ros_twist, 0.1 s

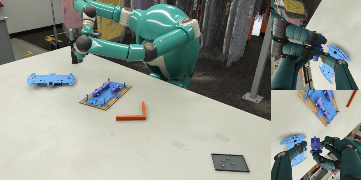R 525 -146 184, 49 30 -82, 36 79 51, 47, tips 0 -33 145, 12 31 146, -12 31 146. L 560 -156 185, -36 -79 -50, 21 45 -87, 11, tips 0 13 146, 12 -17 146, -12 -13 146. Base. Camera 1278 932 651, -64 -60 -48, -68 73 0

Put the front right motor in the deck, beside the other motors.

right_twist: {linear: {x: -0.007, y: -0.007, z: 0.020}, angular: {x: 0.00, y: 0.00, z: 0.00}}
right_gripper: {position: 0.047}
right_thumb: {thumb_x: 0.000, thumb_y: 0.000, thumb_z: 0.000}
right_index: {index_x: 0.000, index_y: 0.000, index_z: 0.000}
right_middle: {middle_x: 0.000, middle_y: 0.000, middle_z: 0.000}
left_twist: {linear: {x: 0.000, y: 0.000, z: 0.000}, angular: {x: 0.00, y: 0.00, z: 0.00}}
left_gripper: {position: 0.000}
left_thumb: {thumb_x: 0.000, thumb_y: 0.008, thumb_z: 0.010}
left_index: {index_x: 0.000, index_y: 0.000, index_z: 0.000}
left_middle: {middle_x: 0.000, middle_y: 0.000, middle_z: 0.000}
cmd_vel: {linear: {x: 0.000, y: 0.000}, angular: {z: 0.00}}
